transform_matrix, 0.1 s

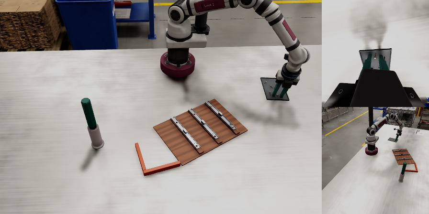R 234 424 777, -20 5 -98, -26 -96 0, 21. Camera 1082 -115 1591, -70 2 -72, 3 100 0
matrix: 0.944 -0.263 -0.199 0.234 -0.259 -0.965 0.049 0.424 -0.205 0.005 -0.979 0.777; gripper: 0.021

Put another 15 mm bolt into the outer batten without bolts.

matrix: 0.944 -0.263 -0.198 0.234 -0.259 -0.965 0.049 0.423 -0.204 0.005 -0.979 0.776; gripper: 0.000
